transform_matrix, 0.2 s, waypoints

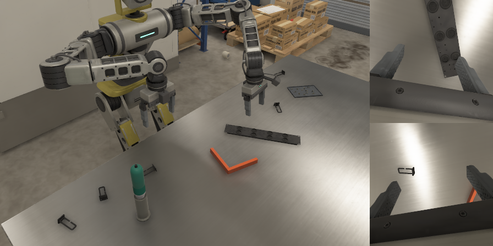R 390 -190 946, 0 0 -100, 0 100 0, 110. L 545 191 873, 13 7 -99, 3 -100 -7, 85. Base. Camera 1062 -726 1590, -56 55 -62, 70 71 0
right matrix: -1.000 -0.005 -0.003 0.390 -0.005 1.000 0.000 -0.190 0.003 0.000 -1.000 0.946; gripper: 0.110
left matrix: 0.991 0.033 0.133 0.545 0.024 -0.997 0.072 0.191 0.135 -0.068 -0.988 0.873; gripper: 0.085
base: 0.000 0.000 0.000

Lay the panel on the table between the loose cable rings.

right matrix: -1.000 -0.005 -0.003 0.390 -0.005 1.000 0.001 -0.190 0.003 0.001 -1.000 0.947
left matrix: 0.920 0.355 0.167 0.576 0.344 -0.935 0.092 0.182 0.189 -0.027 -0.982 0.839; gripper: 0.083
